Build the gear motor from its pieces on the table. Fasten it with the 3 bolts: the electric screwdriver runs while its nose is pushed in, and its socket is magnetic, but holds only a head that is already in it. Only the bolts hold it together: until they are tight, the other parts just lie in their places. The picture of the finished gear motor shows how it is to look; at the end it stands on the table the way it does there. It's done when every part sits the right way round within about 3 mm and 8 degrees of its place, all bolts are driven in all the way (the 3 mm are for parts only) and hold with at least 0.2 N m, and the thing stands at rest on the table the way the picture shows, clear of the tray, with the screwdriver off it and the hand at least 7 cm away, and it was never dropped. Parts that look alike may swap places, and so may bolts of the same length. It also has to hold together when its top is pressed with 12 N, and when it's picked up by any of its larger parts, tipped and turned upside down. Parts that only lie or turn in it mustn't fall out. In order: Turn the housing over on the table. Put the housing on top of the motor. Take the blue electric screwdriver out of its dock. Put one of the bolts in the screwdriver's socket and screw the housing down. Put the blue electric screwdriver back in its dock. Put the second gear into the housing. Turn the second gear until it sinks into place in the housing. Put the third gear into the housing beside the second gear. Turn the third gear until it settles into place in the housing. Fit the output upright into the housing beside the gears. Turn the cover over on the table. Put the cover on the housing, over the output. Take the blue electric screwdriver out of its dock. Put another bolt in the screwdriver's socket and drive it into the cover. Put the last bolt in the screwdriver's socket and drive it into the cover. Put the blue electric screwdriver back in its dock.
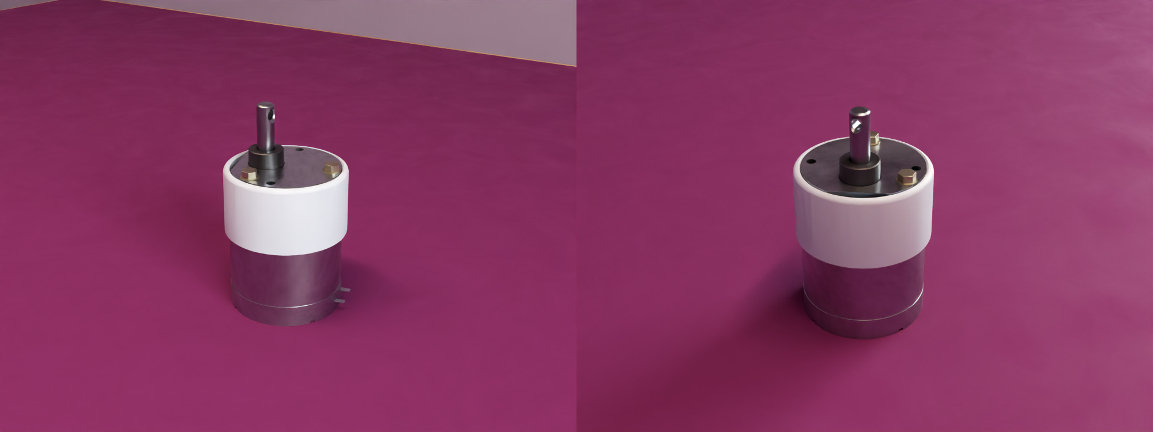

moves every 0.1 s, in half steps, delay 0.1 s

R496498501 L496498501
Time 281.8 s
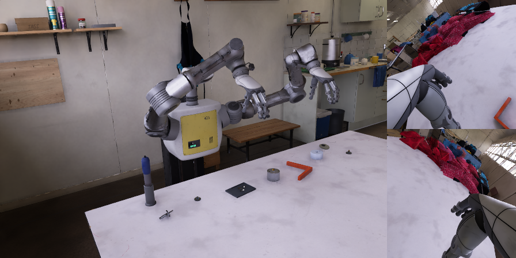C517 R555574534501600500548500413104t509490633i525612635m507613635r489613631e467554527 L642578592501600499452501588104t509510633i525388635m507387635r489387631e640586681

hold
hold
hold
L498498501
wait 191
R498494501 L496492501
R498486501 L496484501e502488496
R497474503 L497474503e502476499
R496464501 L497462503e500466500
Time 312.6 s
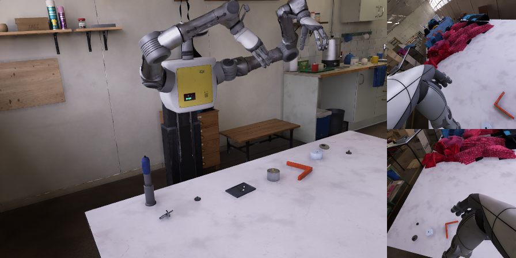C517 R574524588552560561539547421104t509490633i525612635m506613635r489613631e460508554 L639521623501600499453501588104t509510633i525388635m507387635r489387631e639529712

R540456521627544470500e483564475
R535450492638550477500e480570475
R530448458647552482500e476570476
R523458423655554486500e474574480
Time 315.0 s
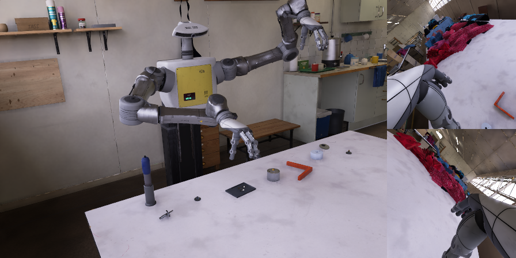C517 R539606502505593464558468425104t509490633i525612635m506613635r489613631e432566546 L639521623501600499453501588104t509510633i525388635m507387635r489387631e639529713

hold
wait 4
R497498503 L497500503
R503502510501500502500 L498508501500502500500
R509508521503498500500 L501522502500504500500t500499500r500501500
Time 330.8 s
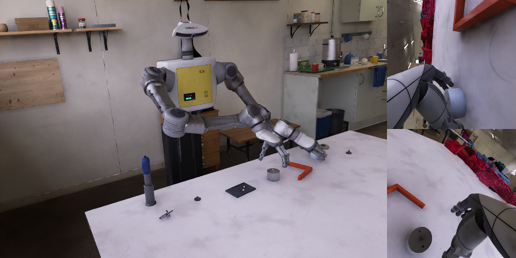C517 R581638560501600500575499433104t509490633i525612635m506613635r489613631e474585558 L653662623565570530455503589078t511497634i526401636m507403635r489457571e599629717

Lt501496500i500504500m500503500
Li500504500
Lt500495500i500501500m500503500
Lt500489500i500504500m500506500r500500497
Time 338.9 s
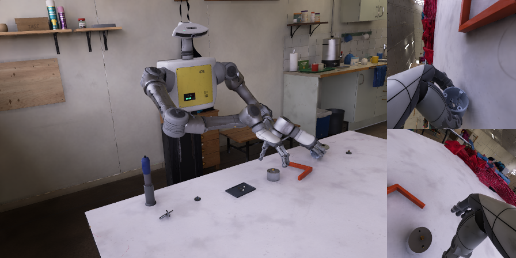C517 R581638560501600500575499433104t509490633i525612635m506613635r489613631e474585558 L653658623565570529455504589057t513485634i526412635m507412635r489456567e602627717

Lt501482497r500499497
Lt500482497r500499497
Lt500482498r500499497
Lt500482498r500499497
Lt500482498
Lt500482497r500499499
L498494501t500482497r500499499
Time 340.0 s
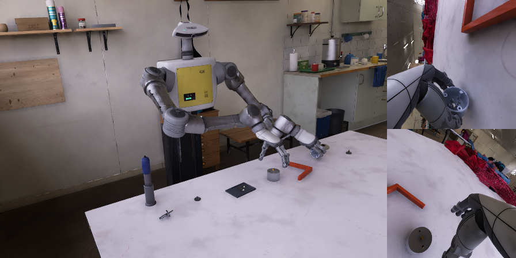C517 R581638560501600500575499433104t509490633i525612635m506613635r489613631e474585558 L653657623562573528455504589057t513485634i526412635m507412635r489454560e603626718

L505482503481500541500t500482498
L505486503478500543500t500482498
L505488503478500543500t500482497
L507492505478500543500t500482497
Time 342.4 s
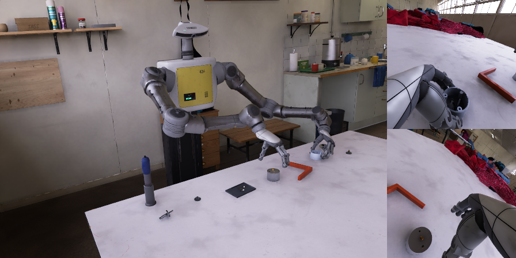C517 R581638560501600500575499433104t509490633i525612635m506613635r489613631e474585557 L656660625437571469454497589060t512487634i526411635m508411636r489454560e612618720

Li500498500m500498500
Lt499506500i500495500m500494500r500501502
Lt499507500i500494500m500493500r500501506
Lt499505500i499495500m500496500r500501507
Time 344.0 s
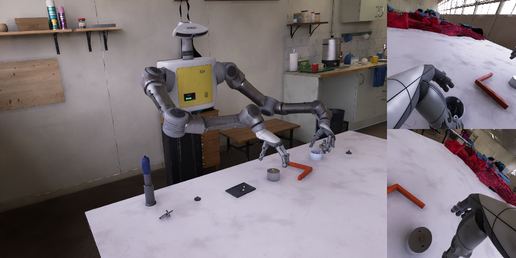C517 R581638560501600500575499433104t509490633i525612635m506613635r489613631e474585557 L656651625437572469454497589073t511494634i525404636m506404636r489457571e613615722

L497492500
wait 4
Lt500501500i500498500m500499499
Lt499505501i500493501m500496500r500501510
Lt498511500i500488500m500490500r499495535
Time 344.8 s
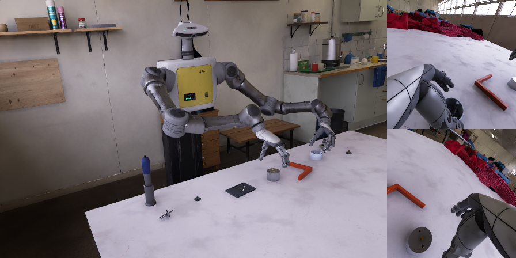C517 R581638560501600500575499433104t509490633i525612635m506613635r489613631e474585557 L656650625437571469454497589075t511494634i525403636m506404635r489457571e614615723

Lt498514499i499488499m500486500r498460557
Lt498511498i499493499m500487499r500431548
Lt499506499i500495499m500492500r501436524
Lr501469503
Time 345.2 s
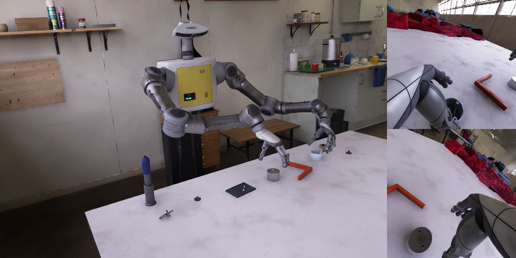C517 R581638560501600500575499433104t509490633i525612635m506613635r489613631e474585557 L656650625437571469454497589103t509509633i525390635m507389635r488409633e614615723

Li500498500r500489498
hold
hold
Lr500498500
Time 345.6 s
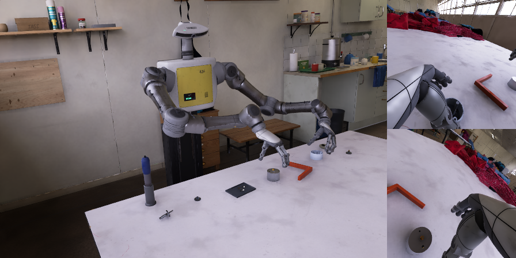C517 R581638560501600500575499433104t509490633i525612635m506613635r489613631e474585557 L656650625437571469454497589104t509510633i525387635m507387636r488388631e614615723

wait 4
Lt500499500i500501500r500501500
L499494498501504494500
L500490497502510490500t500498501i500502501m500501500
L502484493507520479500m500503500r500502500
L503478487511528468500t500497501i500503501m500501500
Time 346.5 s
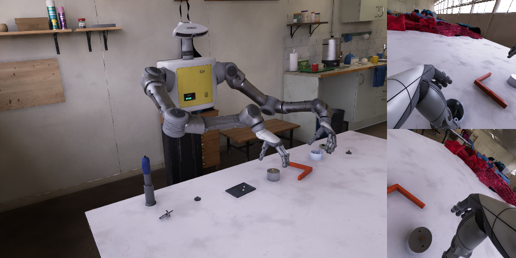C517 R581638560501600500575499433104t509490633i525612635m506613635r489613631e474585557 L657649624439575473458498591104t509509633i525389635m507388636r488387631e615614722

L503472485512538457500t501497500i500503500m500504500r500504500
L503470485510544451500t500497501m500501500r500505500
L503468485506548447500t500492502i500503501m500502500
L503468485502548445500t500488502i500506501m500503500r500503500
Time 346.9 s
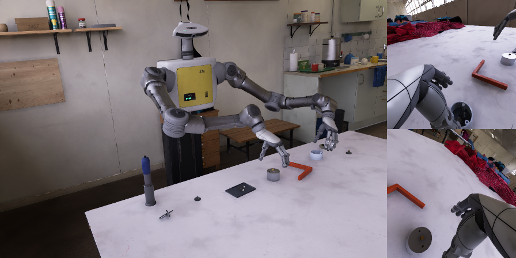C517 R581638560501600500575499433104t509490633i525612635m506613635r489613631e474585557 L658645622461592494485500599098t509506634i525392635m507391636r489392631e621607718

L503470487500544449500t500485501i500508501m500504500
L502476490498538456500t499487501i500508501m500505500
L502482493495528468500t499491499i500505500
L499490496497518480500t499493499i500505500m500504500
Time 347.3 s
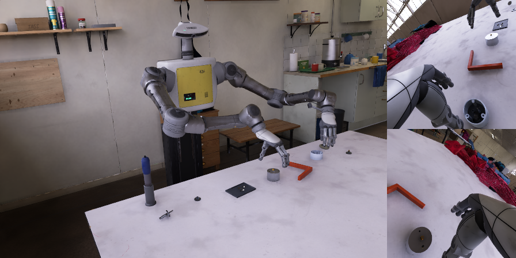C517 R581638560501600500575499433104t509490633i525612635m506613635r489613631e474585557 L661640620494600500515501599075t512490636i525401637m506395636r489394631e625602717

L499494498498510488500t498495499
L498494501499504496500t498516498i500492499m500499500
L498496501t497518498
Li500492499
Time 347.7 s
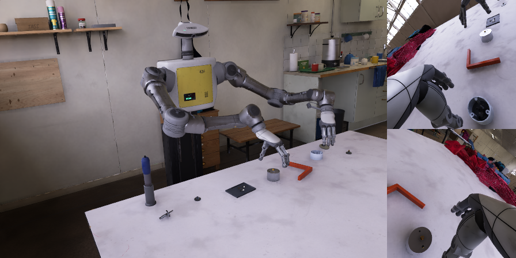C517 R581638560501600500575499433104t509490633i525612635m506613635r489613631e474585557 L661639620501600499522501598077t511492635i525400637m506397636r489394631e625601717

L497498500
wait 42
L496498501500498500500r500501500
L494502502500492500500
L491506505500482500500t500498500m500501500r500502500
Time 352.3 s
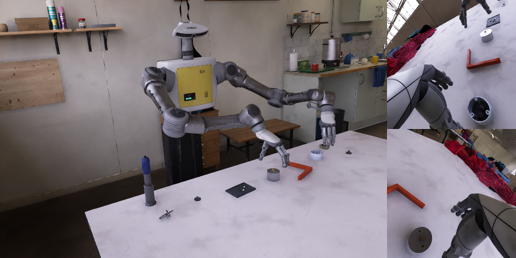C517 R581638560501600500575499433104t509490633i525612635m506613635r489613631e474585557 L661640619500600499521501598091t510503634i525395636m506396636r489394631e625601717

L485514507500468500500
L478522510500454500500t500492501i500503500m500502500r500503500
L473530511500440500500t500487501i500507501m500504500e451558522
L473532511499434498500t500489501i500506501r500502500
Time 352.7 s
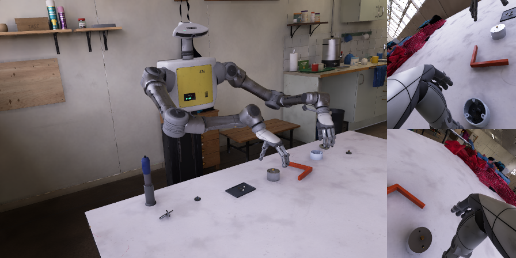C517 R581638560501600500575499433104t509490633i525612635m506613635r489613631e474585557 L659643620500600499500501600087t510500634i525396636m506397636r489396631e621606721

L473530508499438498500t500486500i500508501m500505500
L476526509499446498500t499508499i500498499m500499500
L482520507502462499500m500499500
L485512504502476499500
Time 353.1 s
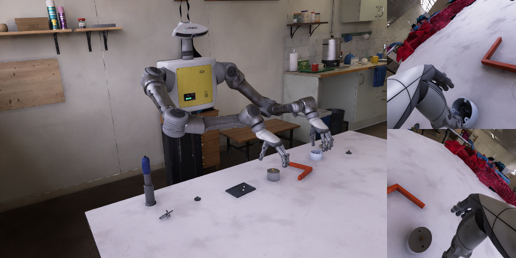C517 R581638560501600500575499433104t509490633i525612635m506613635r489613631e474585557 L654649622500600498457502590068t512487635i525404637m506401636r489398631e609619724

hold
hold
L498498501500500500500
hold
hold
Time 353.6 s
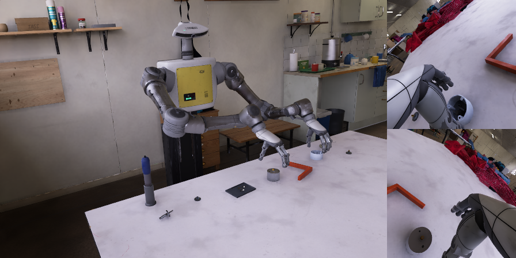C517 R581638560501600500575499433104t509490633i525612635m506613635r489613631e474585557 L653651623501600499448501585083t511499634i525399636m506400636r489398631e606622723

hold
L498504501
L498514501
L498528501
L497536500
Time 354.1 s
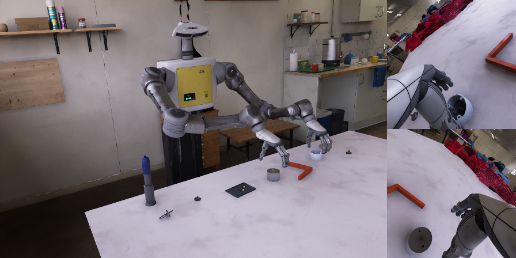C517 R581638560501600500575499433104t509490633i525612635m506613635r489613631e474585557 L653652623500600499448501585083t510499634i525399636m506400636r489398631e605623723

L497534500
L497526503502500499500
L497512503
hold
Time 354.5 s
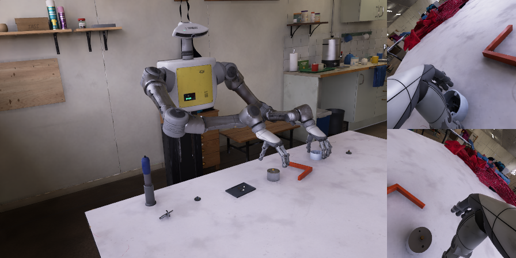C517 R581638560501600500575499433104t509490633i525612635m506613635r489613631e474585557 L653660623501600499448501585083t510499634i525399636m506400636r489398631e603625722

hold
Lt500498500i500502500m500502500r500504500
Lt501496500i500504500m500505500r500506500
Li500504500r500506500
L497498500t501496500i500504500m500505500r500505500
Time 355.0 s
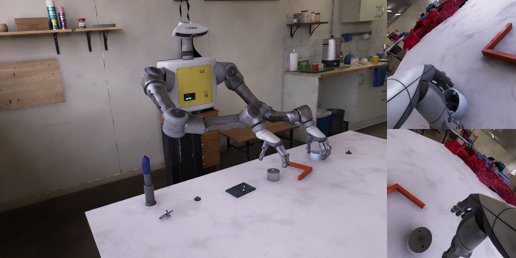C517 R581638560501600500575499433104t509490633i525612635m506613635r489613631e474585557 L653660623501600500448501585078t511496634i525402636m506403636r489403631e603625722

Lt501495500i500504500m500504500
Lt500499500i500499500m500501500
Lt500493500i500503500m500502500
Lt501485499i500508500m500505499
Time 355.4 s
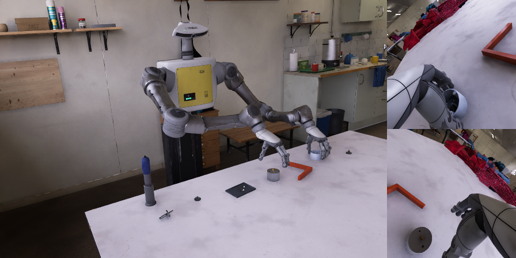C517 R581638560501600500575499433104t509490633i525612635m506613635r489613631e474585557 L653660623501600500448501585071t512493634i525404636m506406636r489406631e603625722

Lt501478498i499513499m500507499
Lt499503500i500500499m500499500
Lt499509500i500496500
Lt498510500i501495500
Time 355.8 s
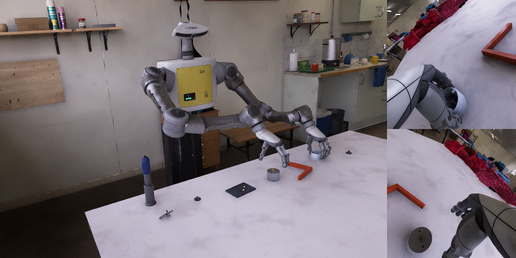C517 R581638560501600500575499433104t509490633i525612635m506613635r489613631e474585557 L653660623501600500448501585060t513485634i524410635m506408635r489406631e603625722

Lt499505500
Lt500501500
Lt501496500i500504500m500503500r500503500
Lt501494500i500506500m500505500r500505500
Lm500505500r500505500
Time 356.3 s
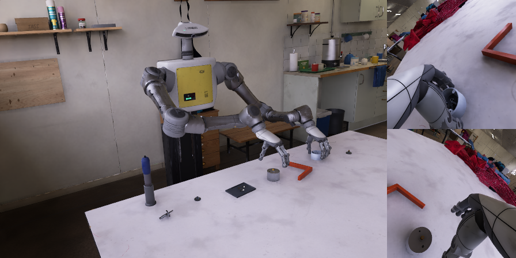C517 R581638560501600500575499433104t509490633i525612635m506613635r489613631e474585557 L653660623501600500448501585066t512491634i525409635m506408635r489408631e603625722

Lt501495500i500505500m500499500r500505500
Lt501496500i500505500r500505500
Lt500494500i499503500m500503500r500505500
Lt501486499i499506500m500506499
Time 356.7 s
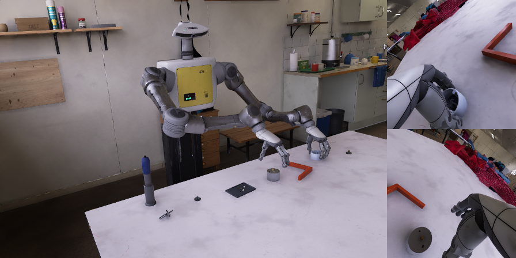C517 R581638560501600500575499433104t509490633i525612635m506613635r489613631e474585557 L653660623501600500448501585059t513486634i525414635m506409635r489414631e603625722

Lt501479497i499511499m500509499
Lt501479497m500507499r500503500
Lt501478496i499513498m500509498
Lt501478496
Lt501478496r500503500
Lt501478496m500509499
Lt501478496
Lt501478496r500503499
Lt501478497
Lt501478496
Lt501478496
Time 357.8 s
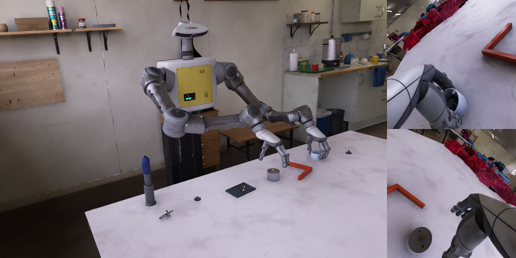C517 R581638560501600500575499433104t509490633i525612635m506613635r489613631e474585557 L653660623501600500448501585055t513485634i525416635m506411635r488417631e603625722

Lt501478497
Lt501478497i499511499
Lt500479497m500508499
Lt500479497
Lt500480497
L498498501t500480497i499510499
Lt500481497
Lt500481497
Lt500481497
Lt500482498m500507499r500502500
Lt500482498i499509499
Lt500482498
Lt500481497
Lt500480497i499510498
Lt500480497
Lt500480497r501502500
Lt500480497
Lt500479497m500508499
Lt500479497i499511499r500503500
Lt500479497
Lt500479497
Lt500479497
Lt499480497i499510499
Lt499480497m500507499
Lt499481497
Lt499481497i499509498
Lt499481497
Lt499481497
Lt499480497i499510499
R491498502499498498500 L498494501t499479497m500508499
R481500502497496497500 L498488501500502500500t499479497
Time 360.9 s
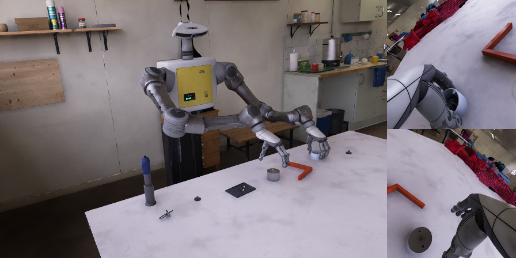C517 R581638560501600500575499433104t509490633i525612635m506613635r489613631e474585557 L653660623501600500448501585055t513485634i526416635m507411636r489417631e603625722

R463500502492490491500 L494478499499510498500t499479496
R443500502489482486500e425512483 L489464496499520498500t499479497
R423502503485476478500 L484452493500534500500t499480497
R408502504484472474500 L482446487500550500500t499481497
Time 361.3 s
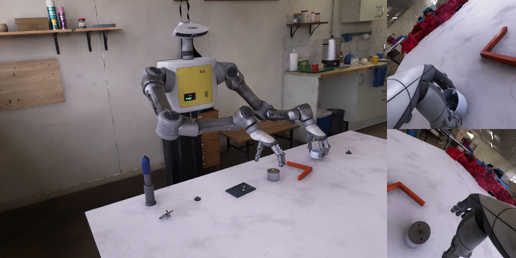C517 R575638560507600495579492439104t509490633i525612635m506613635r489613631e465587555 L652657622501600499454501589055t513485634i526416635m507411636r489417632e605622724

R401506505483468470500 L475448482498562501500t499481497m499507498e560442498
R400508503485466468500 L467452478500570503500t499481497
R406510504487470472500e352526527 L459462471500574503500t499482497i498509498
R416508504490474475500 L452472466500574500500t499481497m500507499
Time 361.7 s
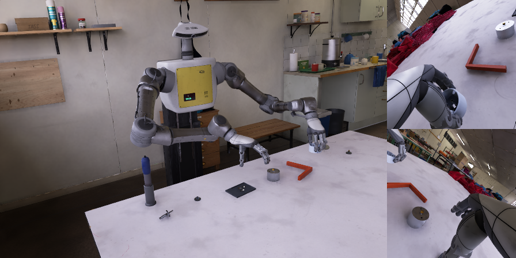C517 R557639561529595487586469459104t509490633i525612635m506613635r489613631e435594556 L647647619501600499493501600055t513485634i526416635m506411635r489417632e616611724

R434506501494480479500 L447482463498574501500t499480497
R454504501496484485500 L444488463500574503500t499478497i499510499r501503499e529480433
R476502499 L445492460500574503500t499477496i499511499m500508499
R490502500 L443494458501574502500t499477496
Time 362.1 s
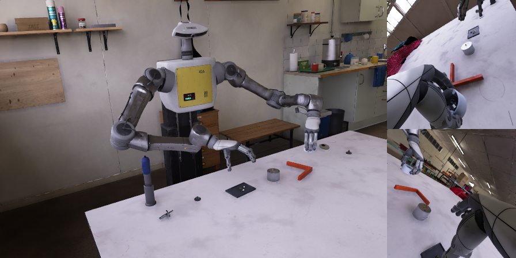C517 R544640561544589487585454475104t509490633i525612635m506613635r489613631e414598562 L638643612501600499544501590055t513485634i525416635m506412635r489417631e625603715

L445494457500574500500t499478496
L443494458500574500500t499478496r500503500
L443492461500574503500t499479497
L443492461501574502500t499479497
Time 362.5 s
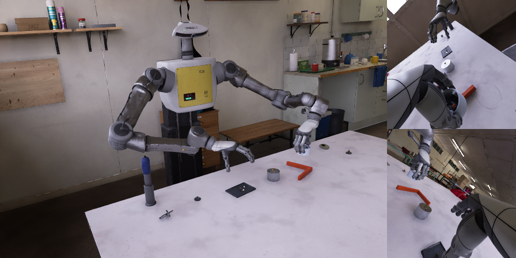C517 R543640561545589488585454476104t509490633i525612635m506613635r489613631e412598563 L627643604500600499583500555055t513485634i525416635m506411636r489417631e628601698

L443492461500574500500t499480497i499510499
L442494460500574500500t499480497m500507499
L442496460500574500500t499480497e493466395
L442496460500574500500t499480497e500442398
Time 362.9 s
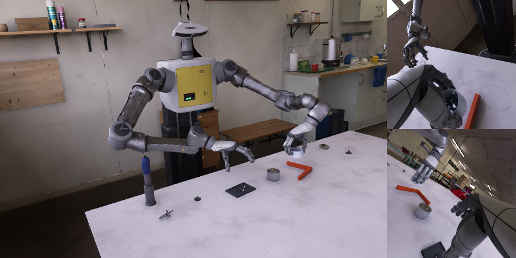C517 R543640561545589488585454476104t509490633i525612635m506613635r489613631e412598563 L616642596499600499600501505055t513485634i525416635m506412636r489417631e627598678

L446494461499574498500t498481497e500430398
L446492461500572500500t498481497e489430396
L443492461500572500500t498481497i499509499e476432394
L442492460500572500500t498481497e466432394
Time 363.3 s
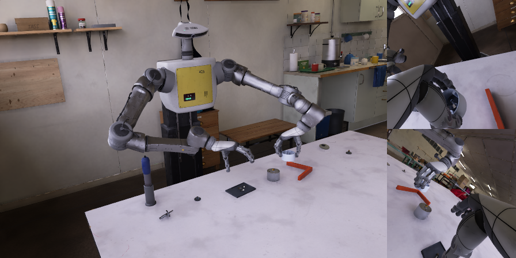C517 R543640561545589488585454476104t509490633i525612635m506613635r489613631e412598563 L605642587499600499588500453055t513485634i525416636m506412636r489417631e627586657

L443494461499574498500t498481497e457436396
L446494461499572498500t498481497e448438400
L450496463499568498500t498482497e446442410
L454496468500560500500t498482497e445448421
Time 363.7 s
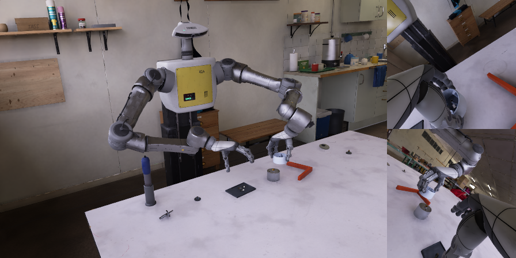C517 R543640561545589488585454476104t509490633i525612635m506613635r489613631e412598563 L594641578499600500553500415055t513485634i525416636m506411636r489417631e619572637

L464496478500546500500t498482497e454462442
R500496503499500498500 L475494484498530501500t498481497
L486498496498516501500t498481497e480490478
L494498499499506498500t498481497
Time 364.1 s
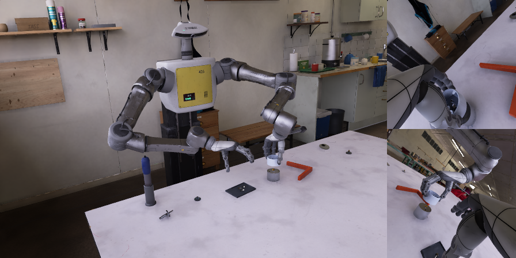C517 R543640561545588488585453476104t509490633i525612635m506613635r489613631e412598563 L586641572499600500521500402055t513485634i525416636m506412636r489417631e611564625

R501498502 L498498501t498481497
Lt498481497
Lt498481497
Lt498481497
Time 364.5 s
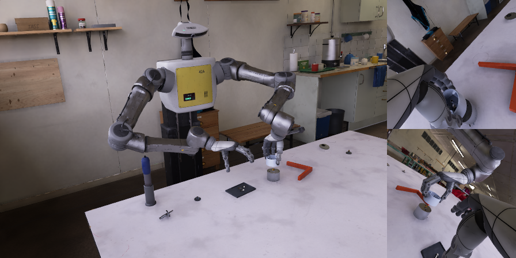C517 R543640561545588487585453476104t509490633i525612635m506613635r489613631e412598563 L586641571499600500518500402055t513485634i525416636m506412636r489417631e610562624

L498498504t498481497e494496492
L494500502501502502500t498481497e487478484
Lt498481497e481456477
Lt498481497e477444475
L503494500499498498500t497481497e478448479
